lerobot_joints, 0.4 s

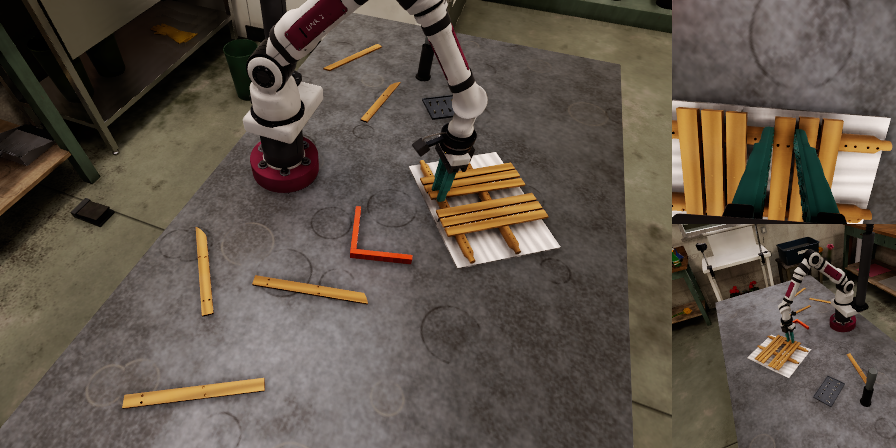R joints -5 39 107 -13 41 -38, 385 29 44, -3 -3 -100, -56 83 -1, 21. Camera 403 -648 745, -23 56 -79, 93 38 0
{"j1.pos": -5.3, "j2.pos": 39.3, "j3.pos": 106.9, "j4.pos": -13.5, "j5.pos": 41.3, "j6.pos": -37.6, "grip.pos": 27}

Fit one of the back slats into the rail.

{"j1.pos": -5.3, "j2.pos": 39.2, "j3.pos": 107.0, "j4.pos": -13.5, "j5.pos": 41.4, "j6.pos": -37.6, "grip.pos": 45}
